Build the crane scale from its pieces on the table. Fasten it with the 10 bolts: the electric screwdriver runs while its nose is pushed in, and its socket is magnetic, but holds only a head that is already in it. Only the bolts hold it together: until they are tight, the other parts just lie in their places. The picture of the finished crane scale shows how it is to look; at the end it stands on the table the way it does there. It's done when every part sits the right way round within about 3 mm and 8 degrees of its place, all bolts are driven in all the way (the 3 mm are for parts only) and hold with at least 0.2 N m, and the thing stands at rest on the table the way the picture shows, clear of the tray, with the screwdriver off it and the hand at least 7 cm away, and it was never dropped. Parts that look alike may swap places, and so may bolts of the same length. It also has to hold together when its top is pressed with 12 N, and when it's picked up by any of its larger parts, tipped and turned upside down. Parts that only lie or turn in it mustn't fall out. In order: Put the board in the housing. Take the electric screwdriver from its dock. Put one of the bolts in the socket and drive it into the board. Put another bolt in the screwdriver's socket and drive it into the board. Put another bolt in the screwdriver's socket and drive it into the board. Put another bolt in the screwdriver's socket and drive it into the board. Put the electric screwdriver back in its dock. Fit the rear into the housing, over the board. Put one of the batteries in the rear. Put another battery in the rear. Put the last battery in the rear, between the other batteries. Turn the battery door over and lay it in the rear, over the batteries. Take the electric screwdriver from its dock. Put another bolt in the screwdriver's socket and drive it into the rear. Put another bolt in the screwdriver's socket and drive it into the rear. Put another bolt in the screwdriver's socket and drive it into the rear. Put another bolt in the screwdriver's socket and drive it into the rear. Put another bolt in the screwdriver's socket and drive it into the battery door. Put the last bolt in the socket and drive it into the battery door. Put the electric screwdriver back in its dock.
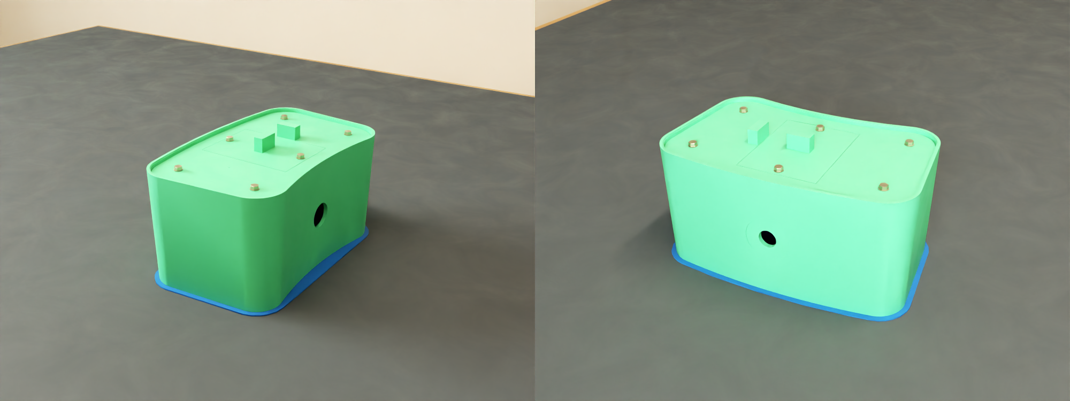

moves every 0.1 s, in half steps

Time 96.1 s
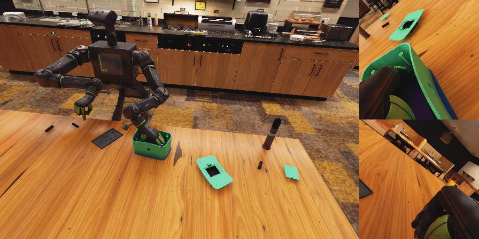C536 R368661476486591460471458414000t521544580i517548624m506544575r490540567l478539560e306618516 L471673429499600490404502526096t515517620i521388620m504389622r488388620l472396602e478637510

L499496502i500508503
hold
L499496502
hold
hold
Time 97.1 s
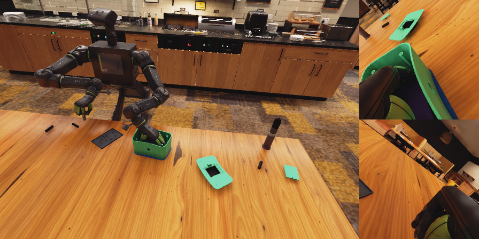C536 R368661476486591460471458414000t521544580i517548624m506544575r490540567l478539560e306618516 L471673429499600490404501526096t515518619i521387620m504388622r488387620l472395602e478638510

Li500498499m500498499
hold
hold
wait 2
L498494503
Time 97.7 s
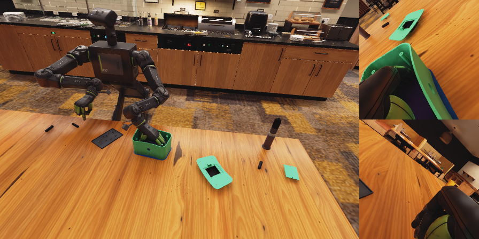C536 R368661476486591460471458414000t521544580i517548624m506544575r490540567l478539560e306618516 L471673429499600490404501526096t515519619i521385619m504386621r487385619l472393601e478637510

L498490503
L496486502i500501500
L496484502t500498502i500506504m500505503r500507502l500501501
L496484502t500497502i500506503
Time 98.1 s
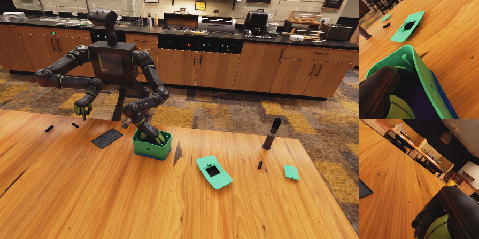C536 R368661476486591460471458414000t521544580i517548624m506544575r490540567l478539560e306618516 L470671430499600490404501526096t515519619i521386620m504387621r488387619l472394601e478637510

L499486502t500496503i500507504m500505503r500506502
L502492504505498499500t500495503i500506502m500504502
L509496505512494500500t500498501i500502501m500501500
L505496503509494501500t500495501i500502501m500502501
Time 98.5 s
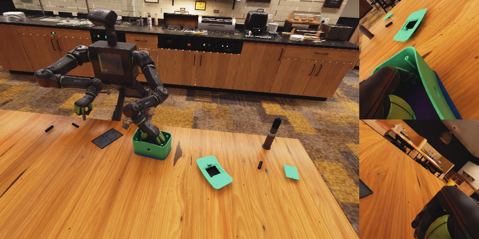C536 R368661476486591460471458414000t521544580i517548624m506544575r490540567l478539560e306618516 L472670430499600495403500524096t515514622i521394624m504392624r488393621l472395602e477635509

L499496502504498500500t500499500i500499500m500501500
hold
Lt500500501
Lt500500501
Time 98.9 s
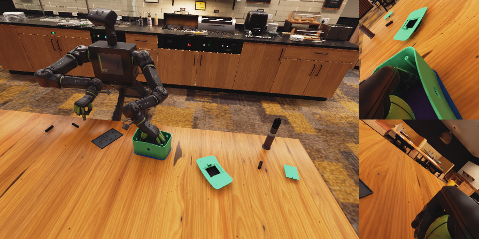C536 R368661476486591460471458414000t521544580i517548624m506544575r490540567l478539560e306618516 L471670430499600497403500523096t515513622i521394624m504394625r488393621l472395602e476635508

hold
hold
hold
hold
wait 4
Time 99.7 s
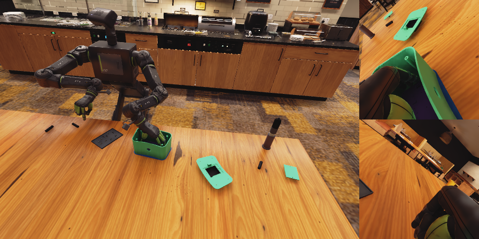C536 R368661476486591460471458414000t521544580i517548624m506544575r490540567l478539560e306618516 L471670430499600497403500523096t515512623i521394624m504394625r488393621l472395602e476635508

Lt500501500
hold
hold
L498498503498498499500
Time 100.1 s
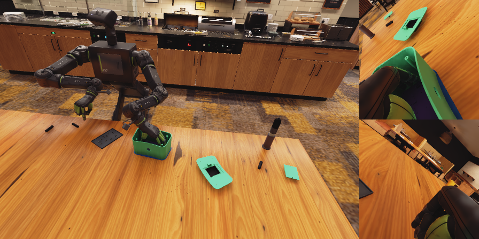C536 R368661476486591460471458414000t521544580i517548624m506544575r490540567l478539560e306618516 L471670430499600496403500523096t515513623i521394624m504394625r488393621l472395602e476635508

L496502502498496499500t500494502i500505502m500504501r500507501l500504502
hold
Lt500494501m500506500l500502501
Li500503500m500501500r500504500l500504502
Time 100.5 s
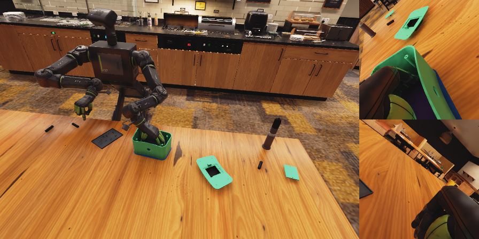C536 R368661476486591460471458414000t521544580i517548624m506544575r490540567l478539560e306618516 L471670430499600496402500522096t515509624i521398625m504396625r488399622l472398603e476635508

Lt500495501m500502500
Lt500493502i500501501
Lt499491502i500504501m500504500r500503500l500503502
hold
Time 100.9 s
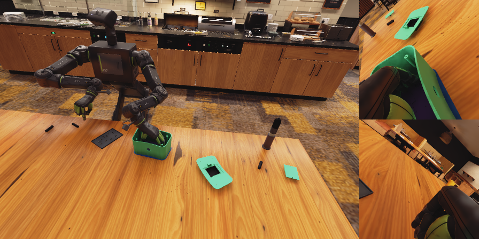C536 R368661476486591460471458414000t521544580i517548624m506544575r490540567l478539560e306618516 L471670430499600496402500522096t515508624i521399625m504396625r488403622l472402606e476635508

Lm500505501
hold
hold
Lt500492502
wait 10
L499498502500502500500
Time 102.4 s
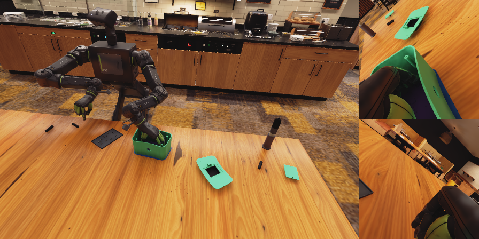C536 R368661476486591460471458414000t521544580i517548624m506544575r490540567l478539560e306618516 L471670430499600496402500522096t515508624i521399625m504396625r488404622l472404607e476635508

L499498502500504500500
L499500502
L502500501
hold
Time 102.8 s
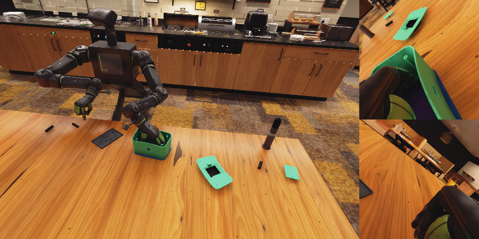C536 R368661476487591460471458414000t521544580i517548624m506544575r490540567l478539560e306618516 L471670430499600496403500523096t515508624i521399625m504396625r488404622l472404607e476635508

L504500500
Lt501492502
L501500503
L498500503
L495500504t500492502
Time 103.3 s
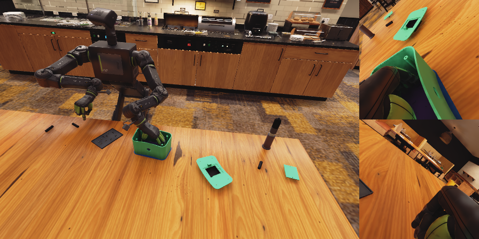C536 R368661476486591460471458414000t521544580i517548624m506544575r490540567l478539560e306618517 L472670430499600496403500523096t516508624i521399625m504396625r488404622l472404607e477635508

hold
L495500504
Lt499492501
L498500503
Lt499493501
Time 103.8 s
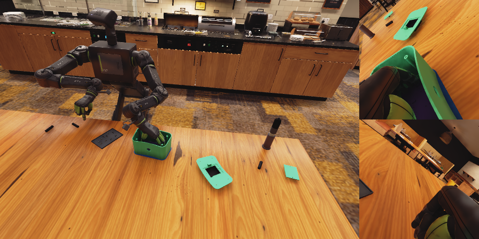C536 R368661476486591460471458414000t521544580i517548624m506544575r490540567l478539560e306618516 L471670430499600496403500523096t516508624i521399625m504396625r488404622l472404607e477635508

L501500503m500505500
L501500505
hold
L499498506
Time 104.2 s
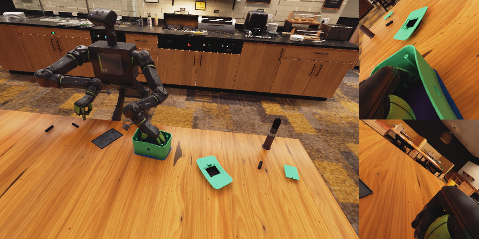C536 R368661476486591460471458414000t521544580i517548624m506544575r490540567l478539560e306618517 L472671431499600496403500524096t516508624i521399625m504396625r488404622l472404607e477636509

hold
L498498503
L499500502
L497500501t498492502
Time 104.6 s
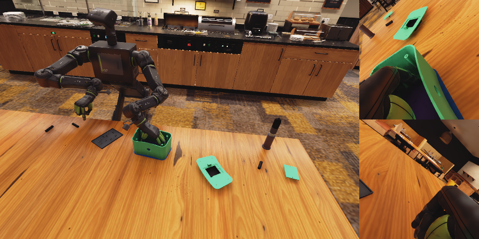C536 R368661476486591460471458414000t521544580i517548624m506544575r490540567l478539560e306618516 L472671431499600496403500524095t516508624i521399625m504397625r488404622l472404607e477636509

Lt499493502
L497498501
Lt501494501
hold
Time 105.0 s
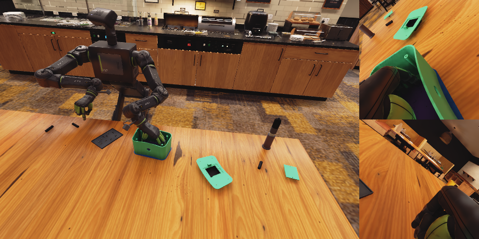C536 R368661476486591460471458414000t521544580i517548624m506544575r490540567l478539560e306618516 L472671431499600496403500523093t515506625i521400626m504397625r488404622l472404607e477636508

hold
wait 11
Lt501496501m500503501
L499496502t500499500i500501500m500501500
L499492502t500501500i500499500m500499500r500499500l500499499
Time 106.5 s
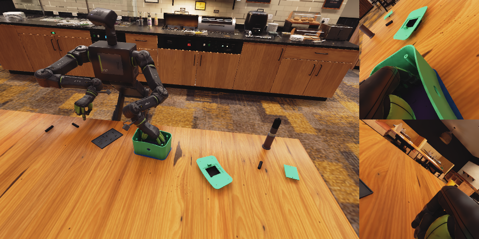C536 R368661476486591460471458414000t521544580i517548624m506544575r490540567l478539560e306618516 L472671430499600496403500523093t515506624i521400626m504396625r488404622l472404607e477636508

L497482501t500503500i500497500m500496500r500496500l500497499
L498468499t500506499i500495499r500492500l500493496
L497444498i500496499m500498500r500492500l500493497
L497424498r500493500l500493496
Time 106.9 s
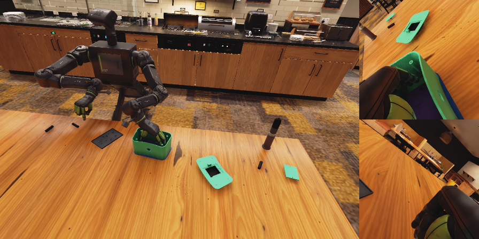C536 R368661475486591460471458414000t521544580i517548624m506544575r490540567l478539560e306618517 L471666430499600496403500523096t515511624i521396625m504393625r488398622l473402605e477633507

L497414501l499495497
L497420501
L499452502l500499500
L498484503
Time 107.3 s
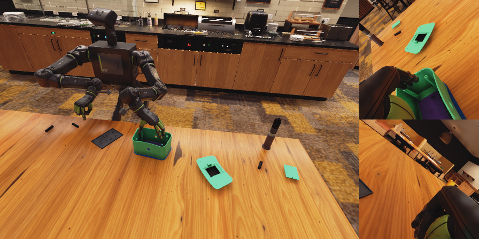C536 R368661476486591460471458414000t521544580i517548624m506544575r490540567l478539560e306618516 L471649430499600496403500523096t515512623i521395624m504393625r488393622l472396602e476626504

hold
hold
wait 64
R499496502 L499496502
R499486502 L499486502e501484498
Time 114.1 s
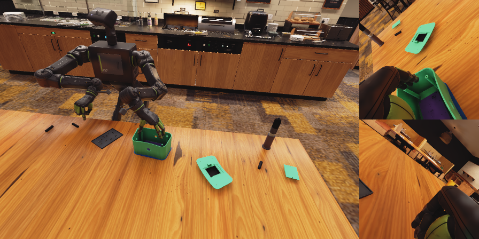C536 R368660476486591460471458414000t521544580i517548624m506544575r490540567l478539560e306618516 L471649430499600496403500523096t515512623i521395624m504393625r488393622l472396602e476626504

R499470502e500472500 L499468502e501466498
R499456502e500456500 L499454502e500454500
R498450503e500450500 L498450503e498450499
R498452503e499452502 L498450503e497452501
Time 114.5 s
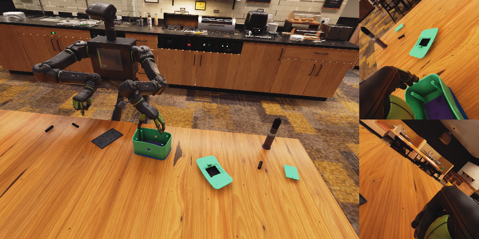C536 R368651476487591460471458414000t521544580i517548624m506544575r490540567l478539560e306609516 L471639430499600496403500523096t515512623i521395624m504393625r488393622l472396602e476617504

R499460502e499460502 L498458503e497460501
R499474502 L499474502
hold
hold
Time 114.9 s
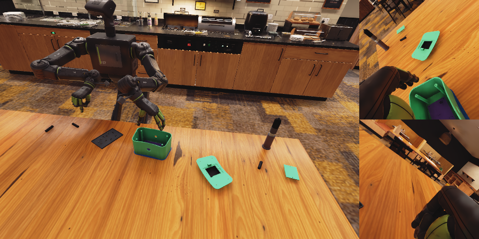C536 R368647476486591460471458414000t521544580i517548624m506544575r490540567l478539560e306604516 L471635429499600496403500523096t515512623i521395624m504393625r488393622l472396602e476612504

hold
hold
L498496503
B502501501
B508507507
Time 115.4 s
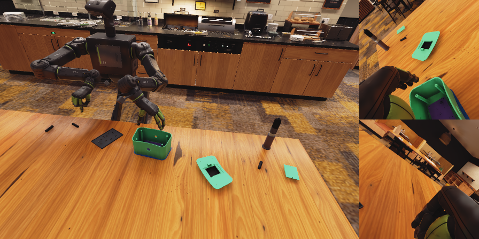C536 R369646475487591460471458414000t521544580i517548624m506544575r490540567l478539560e306604516 L471635430499600496403500523096t515512623i521395624m504393625r488393622l472396602e476612504

B517517516
B526526525
B534534531
B540539536
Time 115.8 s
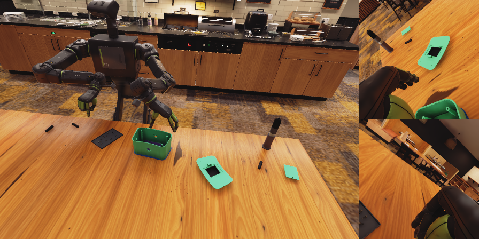C536 R385646462490591459477458412000t521544580i517548624m506544575r490540567l478539560e321604498 L491634424500600496401501516096t515512623i521395624m504393625r488393622l472396602e491611498

B542542539
B541542539
B538539536
B533533531
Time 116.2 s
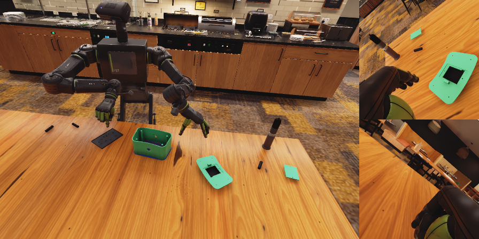C536 R418647442494591459487458410000t521544580i517548624m506544575r490540567l478539560e348604471 L527635416500600496400500505096t515512623i521395624m504393625r488393622l472396602e518612490

B526526524
B518517516
B508507507
hold
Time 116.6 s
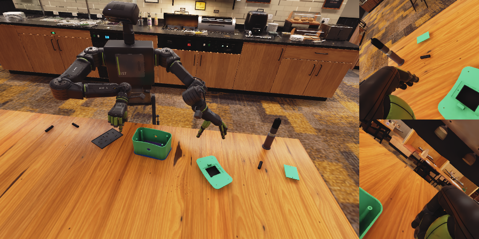C536 R433647434496591458492458409000t521544580i517548624m506544575r490540567l478539560e361604459 L543635414500600496400500500096t515512623i521395624m504393625r488393622l472396602e530612488

hold
hold
hold
hold
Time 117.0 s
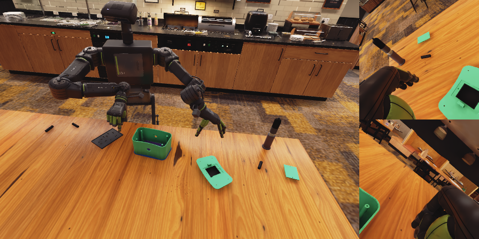C536 R431646435496591458492458410000t521544580i517548624m506544575r490540567l478539560e361604460 L542635415500600496400500500096t515512623i521395624m504393625r488393622l472396602e530612488

hold
R496498502
hold
hold
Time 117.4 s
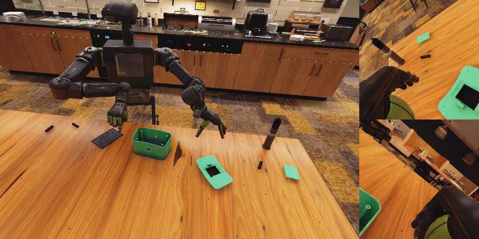C536 R432647435496591458492458410000t521544580i517548624m506544575r490540567l478539560e361604460 L542635414500600496400500500096t515512623i521395624m504393625r488393622l472396602e530612488

hold
Lt507495502i500502500m500501500
Lt535473501i501510499m500506499r500504500l500501500
Lt556442487i502519491m501511496r500513497l499509503
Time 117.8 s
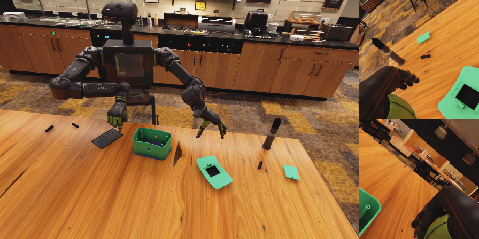C536 R432647435496591458492458410000t521544580i517548624m506544575r490540567l478539560e361604460 L542635414500600496400500500094t527506625i521399625m504395625r488394622l472396603e530612488

Lt549417467i502521483m501516491r499522490l498522500
Lt516418456i501511484m501514490r499522485l497530492
Lt494445467m500508493r499512489l497523488
Lt491478485i500500495m500504496l498510490
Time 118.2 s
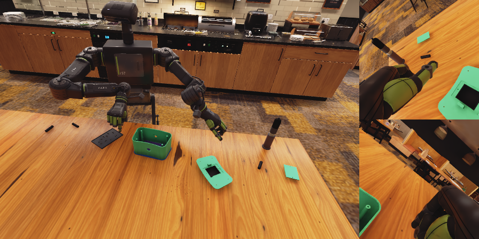C536 R432647435496591458492458410000t521544580i517548624m506544575r490540567l478539560e361604460 L542635414500600496400500500000t572413585i523419608m505413614r487420608l470428597e530612488

Lt492492496m500503497r500502498
Lr500502498l499502497
Rt500501504i499505502 Lt497497499
Rt499496522i498521504
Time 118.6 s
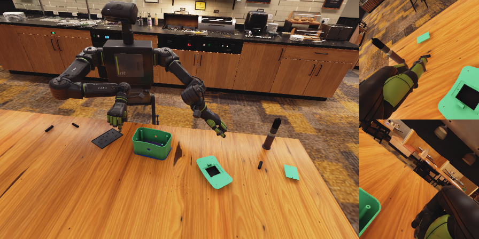C536 R432647435496591458492458410000t521544581i517549625m506544575r490540567l478539560e361604460 L542635414500600496400500500000t565405581i523419605m505416611r487422606l469431591e530612488

Rt496476540i497539503
Rt495452538i499548499l501500500
Rt496449521
Rt498469505
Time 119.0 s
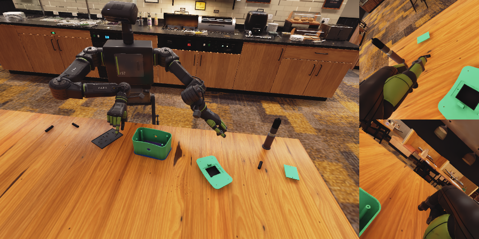C536 R432647435496591458492458410050t516503625i515592627m506544575r490540567l478539560e361604460 L542635414500600496400500500000t565404580i523419605m505416611r487422606l469431591e530612488

Rt499486498i500513496
Rt500495498
Rt500496499
hold
